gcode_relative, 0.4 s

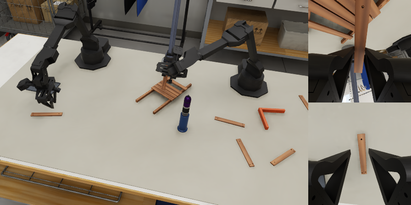R 536 -466 67, -2 4 -100, 97 23 -2, 36. L 233 16 117, -62 -33 -71, 21 -95 25, 20. Camera 1261 138 887, -72 -12 -69, -21 98 4

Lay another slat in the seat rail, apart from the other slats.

T1 G91 G1 X6.0 Y-12.5 Z-21.1 A-2.2 B-1.4 C1.6 S35.5
T2 G91 G1 X-9.1 Y6.8 Z-8.5 A13.4 B-4.8 C5.6 S15.3
